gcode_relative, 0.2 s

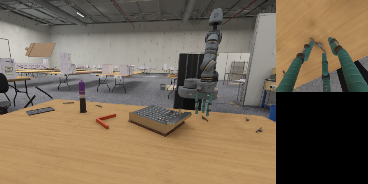R 416 8 806, 0 0 -100, 13 -99 0, 55. Base. Camera 1293 -252 1086, -96 -19 -19, -19 98 2

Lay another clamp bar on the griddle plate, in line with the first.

G91 G1 X-0.1 Y-2.8 Z-9.2 A1.0 B0.5 C0.0 S29.0
